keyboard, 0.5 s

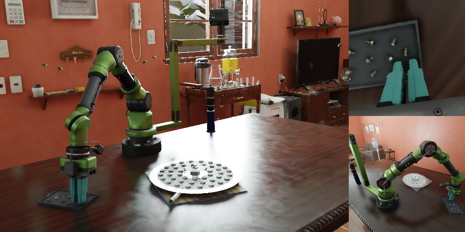R -294 447 968, -4 99 -13, 94 0 -34, 11. Camera 1228, -1 21 98, 100 3 0

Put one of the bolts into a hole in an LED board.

> f6
